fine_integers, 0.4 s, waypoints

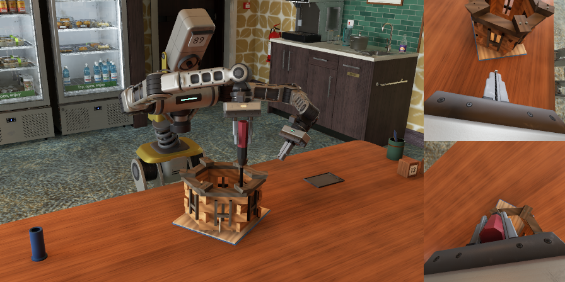R 598 -72 342, 28 -12 -95, -41 -91 0, 30. L 441 226 172, 5 -66 -75, -100 -8 0, 2. Base. Camera 1688 -857 827, -80 49 -34, 52 85 1
59772,-7246,34228,29788,-6323,4665,2955,44102,22571,17197,18850,-17350,7109,157,0,0,0

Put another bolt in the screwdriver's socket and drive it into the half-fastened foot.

59400,-6807,35687,30064,-6286,4473,0,44145,22566,17171,18851,-17346,7102,0,4,-3,-1
